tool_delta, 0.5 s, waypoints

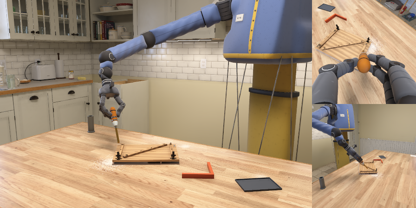R -226 329 1440, 23 76 -61, -92 -3 -39, 18, tips 0 -25 175, 15 18 177, -15 13 176. Base. Camera 523, 0 19 98, 100 0 0

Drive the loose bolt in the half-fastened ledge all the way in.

R485512523498526505485t500519492i500476489m500493497 B500500499
